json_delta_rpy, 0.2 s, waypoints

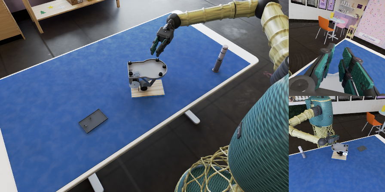R 648 -358 338, 12 96 -24, 99 -12 -1, 21. Base. Camera 395 410 981, 23 -57 -79, -92 -38 0

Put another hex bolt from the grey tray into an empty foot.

{"arm": {"position": {"x": 52.9, "y": 77.7, "z": 20.6}, "rotation": {"roll": -20.8, "pitch": 2.9, "yaw": -1.3}, "grip": 0.18}, "base": {"forward": -0.4, "left": 0.0, "turn_left": 0.0}}
